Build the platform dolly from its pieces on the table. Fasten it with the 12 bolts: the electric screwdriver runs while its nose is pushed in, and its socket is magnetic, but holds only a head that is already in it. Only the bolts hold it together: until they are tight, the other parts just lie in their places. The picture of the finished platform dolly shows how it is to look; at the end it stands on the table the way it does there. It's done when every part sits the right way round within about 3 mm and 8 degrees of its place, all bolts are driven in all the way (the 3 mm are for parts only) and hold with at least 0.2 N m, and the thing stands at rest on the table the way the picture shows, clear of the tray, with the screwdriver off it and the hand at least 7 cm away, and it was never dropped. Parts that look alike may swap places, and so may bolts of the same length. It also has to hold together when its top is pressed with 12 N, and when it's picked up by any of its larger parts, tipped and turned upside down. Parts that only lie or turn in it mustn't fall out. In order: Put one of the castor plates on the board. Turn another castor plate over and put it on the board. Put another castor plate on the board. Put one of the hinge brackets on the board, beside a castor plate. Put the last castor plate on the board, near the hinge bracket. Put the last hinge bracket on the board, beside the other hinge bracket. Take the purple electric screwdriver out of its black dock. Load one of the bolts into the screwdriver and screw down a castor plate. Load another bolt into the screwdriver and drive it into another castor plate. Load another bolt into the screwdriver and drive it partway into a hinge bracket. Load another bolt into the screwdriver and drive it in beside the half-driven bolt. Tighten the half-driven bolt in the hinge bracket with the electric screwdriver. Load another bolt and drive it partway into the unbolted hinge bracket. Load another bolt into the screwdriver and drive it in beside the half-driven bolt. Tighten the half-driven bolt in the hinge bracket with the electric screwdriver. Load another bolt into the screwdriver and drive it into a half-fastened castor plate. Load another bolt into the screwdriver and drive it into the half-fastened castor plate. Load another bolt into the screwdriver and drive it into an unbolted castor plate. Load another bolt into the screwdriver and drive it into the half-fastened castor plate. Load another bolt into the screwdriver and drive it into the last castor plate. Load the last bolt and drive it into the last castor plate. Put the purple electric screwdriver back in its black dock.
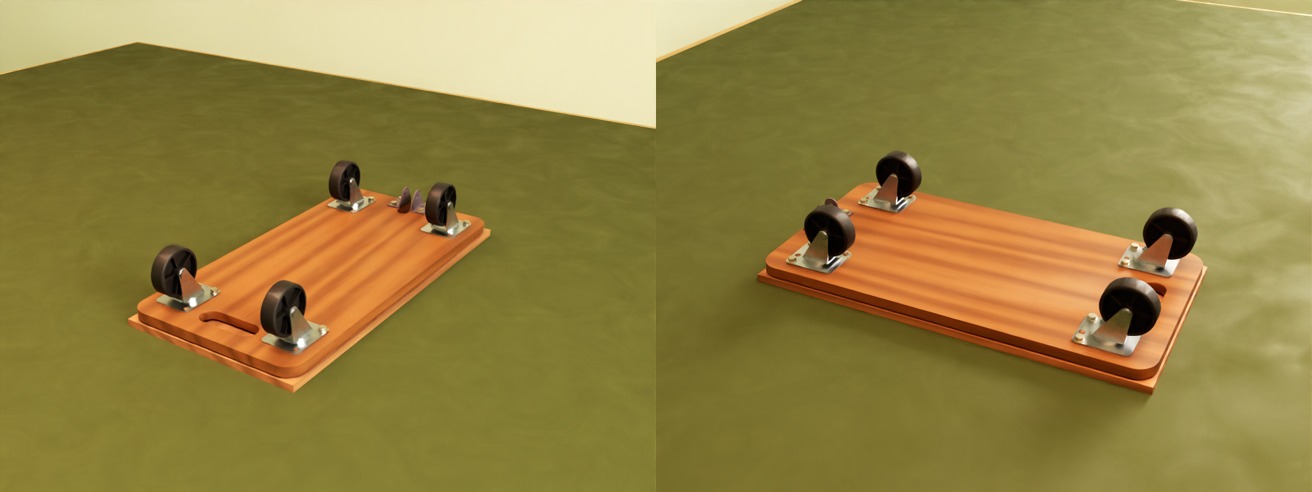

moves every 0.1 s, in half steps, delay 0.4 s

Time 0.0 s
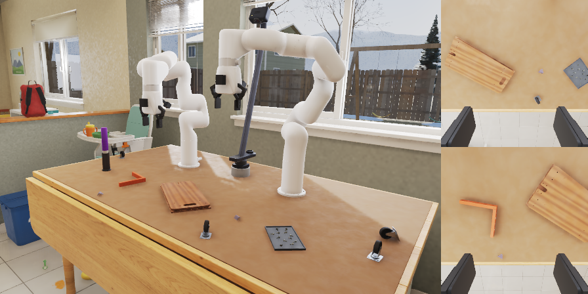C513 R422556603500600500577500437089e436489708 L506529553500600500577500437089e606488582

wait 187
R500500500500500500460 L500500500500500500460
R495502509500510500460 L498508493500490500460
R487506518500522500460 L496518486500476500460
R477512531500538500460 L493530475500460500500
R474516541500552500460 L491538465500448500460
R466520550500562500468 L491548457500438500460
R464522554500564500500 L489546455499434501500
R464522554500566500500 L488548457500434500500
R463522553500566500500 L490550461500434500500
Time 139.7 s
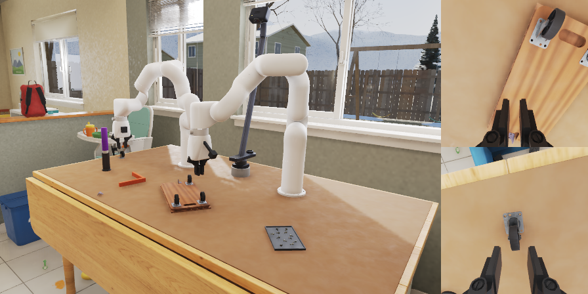C513 R347606722500600500578500563032e428489686 L482597562500600501427501432012e574485581

L561498418499474499500e532502489
L562500416499474499500
L565502413500474500500
L567502415500474500500
L569504415499474499500
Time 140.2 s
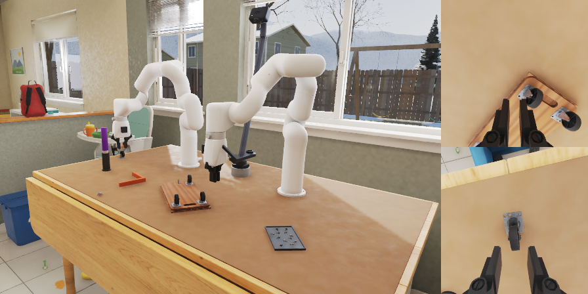C513 R347606722500600500578500563032e428489686 L499596539499600501446500416012e584484577

L564506418499476499500
L562510413500474500500
L557512417500474500500
L560518416499474499500
L558522418499474499500
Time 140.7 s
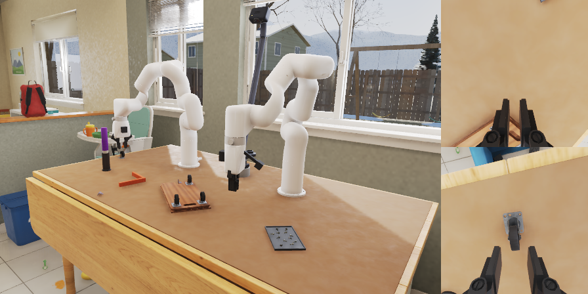C513 R347606722500600500578500563032e428489686 L517597515500600500468500405012e586485576

L558524421500474500500
L557522425499476501500e428516478
L552520434497480500500
L539514451499486499500
L525510469499492499500
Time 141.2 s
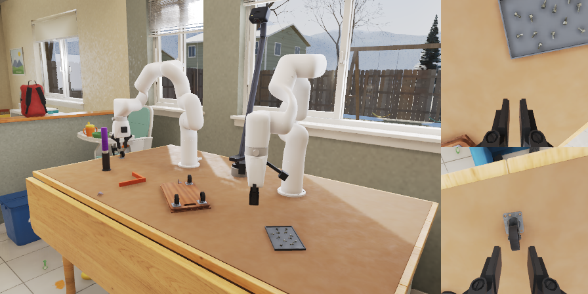C513 R347606722500600500578500563032e428489686 L533601493500600501492501400012e571486572

L512506487
hold
hold
hold
hold
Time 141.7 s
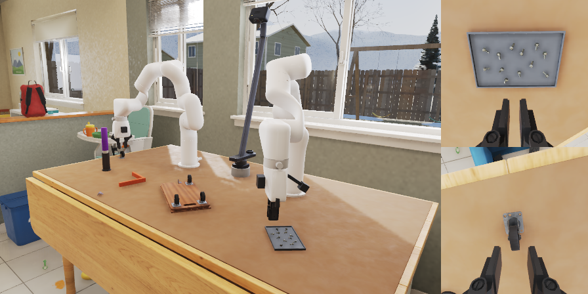C513 R347606722500600500578500563032e428489686 L544606479500600500506500400012e560489567

hold
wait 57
R500504500500494500500
R499510501500484500500
R499518501500482500500
R497524503500486500500
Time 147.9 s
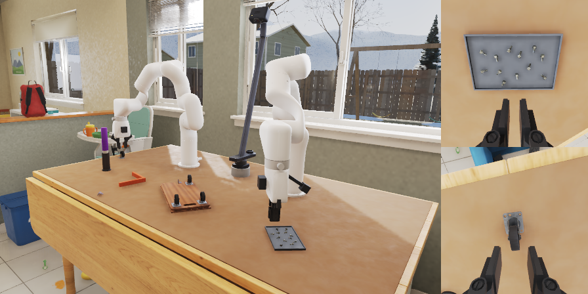C513 R347606722500600500578500563032e428489686 L544606479500600500506500400012e561489568

R499528504500492500500
R499526501
R500518500
hold
hold
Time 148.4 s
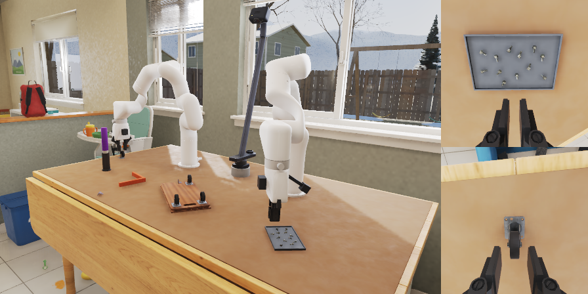C513 R346611723500600500569500572032e424491685 L544606479500600500506500400012e561489568

R500500500
hold
R500500500500498500468
hold
hold
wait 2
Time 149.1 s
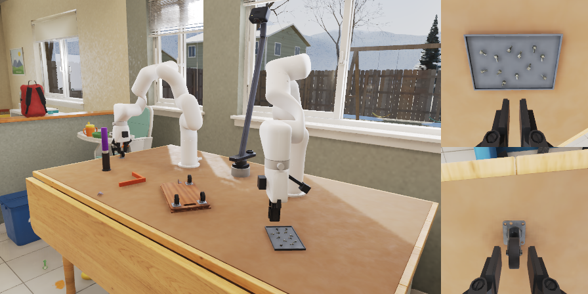C513 R346614723500600500569500572032e422491684 L544606479500600500506500400012e561489568

hold
hold
hold
hold
hold
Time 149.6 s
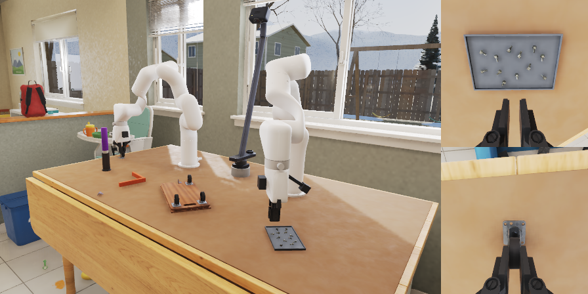C513 R346614723500600500569500573012e423491684 L544606479500600500506500400012e561489568

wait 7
R500484500
R501464499
R508450488500502500500
R520448472
R533456449501504499500
R545468430500508500500
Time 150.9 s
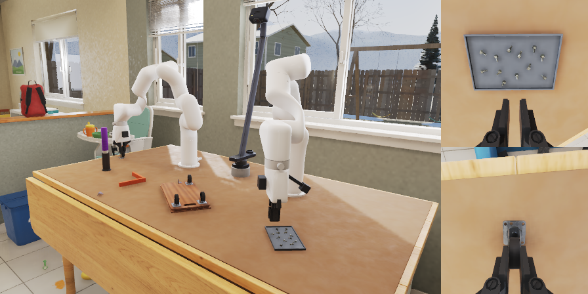C513 R346611723500600500569500573011e425490685 L544606479500600500506500400012e561489568

R554480417499508499500
R557480414499508499500
R560480414500508500500
R560482416501510499500
R560484416499510499500
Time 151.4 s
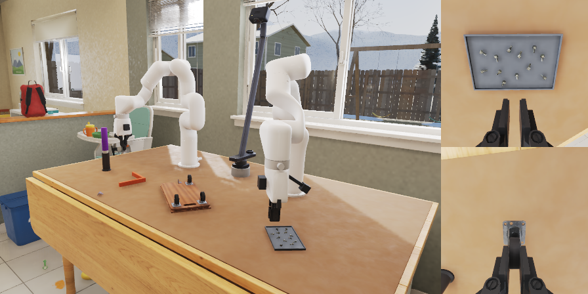C513 R355600710499600500572501569011e447485696 L544606479500600500506500400012e561489568

R562484411499508499500
R561490412499508499500
R559492411499508499500
R561496415500510497500
R560498414499508499500
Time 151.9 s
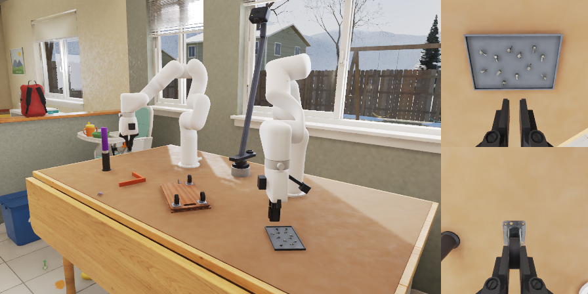C513 R371595687499600500578501563011e466487706 L544606479500600500506500400012e561489568

R560500416499508499500
R558500418499508499500
R560500416499508499500
R560500416499508499500
R560498414499508499500e483496501
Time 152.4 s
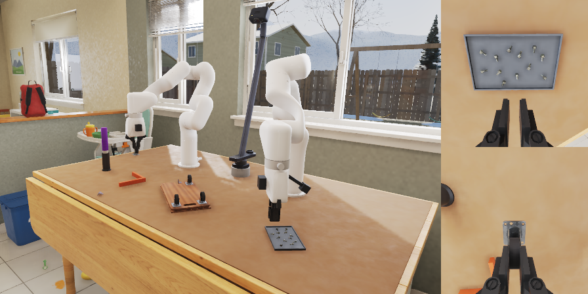C513 R387594663499600500583500556011e473489710 L544606479500600500506500400012e561489568

R560496414499510499500
R561496412499510499500
R558498412499508499500
R561502409499508499500
R561506409499508499500
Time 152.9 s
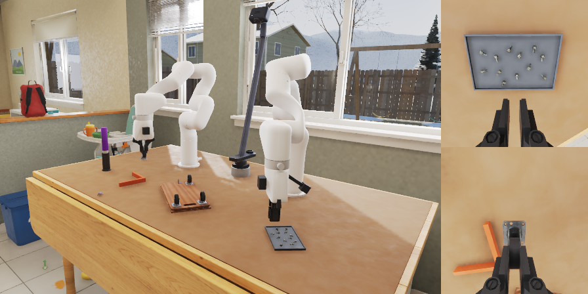C513 R404594640500600500587500549011e471489709 L544606479500600500506500400012e561489568

R561506415499508499500
R562504413499508499500
R560500414499508501500
R561502412500508500500
R557504417499508499500
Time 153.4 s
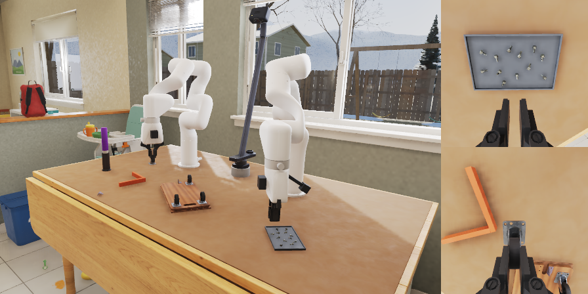C513 R420594616500600500591500541011e463485699 L544606479500600500506500400012e561489568

R547508427499508499500
R537518444497506500500
R524532468
R513542485
R507538495
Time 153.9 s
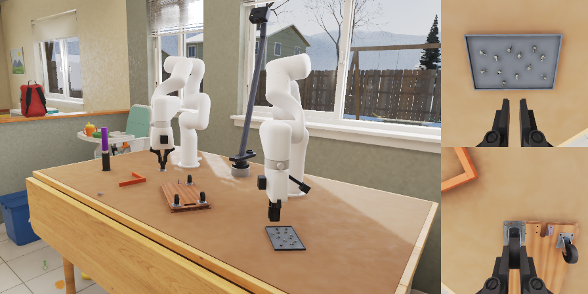C513 R436595593500600500594500534011e456484683 L544606479500600500506500400012e561489568

R503524503
hold
hold
hold
hold
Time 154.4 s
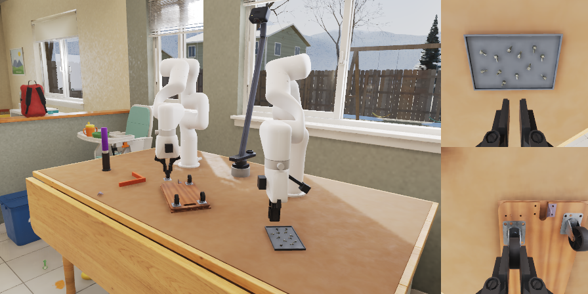C513 R442604587500600500595500532011e452485675 L544606479500600500506500400012e561489568

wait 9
R500502500
R497506500
R497510500
R497512500
R499512501
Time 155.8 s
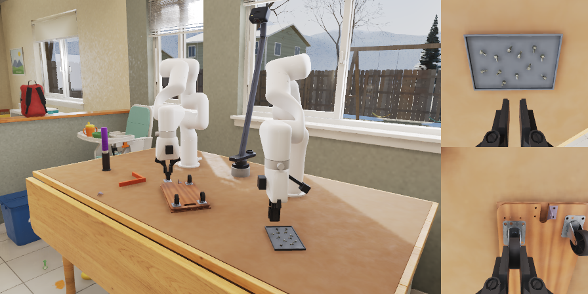C513 R441604587500600499595500532011e452485675 L544606479500600500506500400012e561489568

R499512501
R499510501
R499508501
R500508500
R500506500
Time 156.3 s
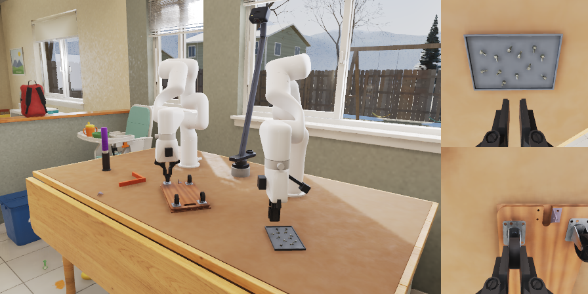C513 R441607587500600500595500532011e450486673 L544606479500600500506500400012e561489568

R500504500
R499504499
R500504500
R500504500
R500506500
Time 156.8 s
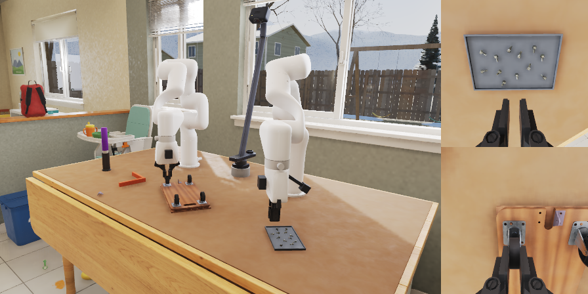C513 R441609587500600499595500532011e450486672 L544606479500600500506500400012e561489568

R500500500500500500500
hold
hold
hold
hold
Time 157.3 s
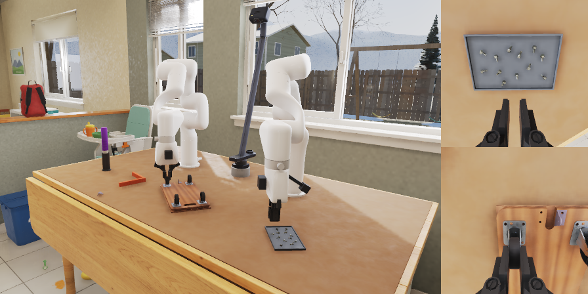C513 R441610587500600499595500532011e449486671 L544606479500600500506500400012e561489568

hold
hold
hold
hold
hold
hold
R500500500501500501515
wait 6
